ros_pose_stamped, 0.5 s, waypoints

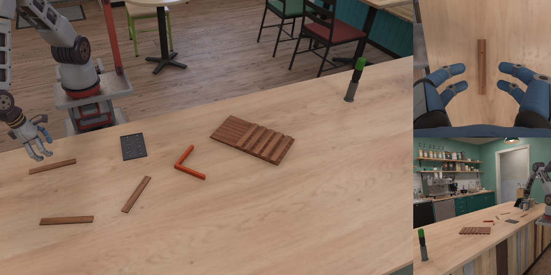R 706 -175 88, 1 30 -95, 100 -2 0, 55, tips 18 -35 135, 18 35 135, -18 35 135, -18 -35 135. Base. Camera 1758 40 928, -70 28 -66, 38 93 0
pose: {position: {x: 0.7057, y: -0.1747, z: 0.0881}, orientation: {x: -0.706, y: -0.692, z: -0.110, w: 0.104}}
gripper: {position: 0.0547}
thumb: {thumb_x: 0.0184, thumb_y: -0.0352, thumb_z: 0.1353}
index: {index_x: 0.0184, index_y: 0.0355, index_z: 0.1352}
middle: {middle_x: -0.0184, middle_y: 0.0354, middle_z: 0.1353}
ring: {ring_x: -0.0184, ring_y: -0.0354, ring_z: 0.1353}
base: {forward: 0.0000, left: 0.0000, turn_left: 0.000}

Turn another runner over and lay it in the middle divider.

pose: {position: {x: 0.7052, y: -0.1809, z: 0.0849}, orientation: {x: -0.706, y: -0.692, z: -0.109, w: 0.104}}
gripper: {position: 0.0551}
thumb: {thumb_x: 0.0184, thumb_y: -0.0354, thumb_z: 0.1353}
index: {index_x: 0.0184, index_y: 0.0358, index_z: 0.1353}
middle: {middle_x: -0.0184, middle_y: 0.0351, middle_z: 0.1354}
ring: {ring_x: -0.0184, ring_y: -0.0351, ring_z: 0.1354}
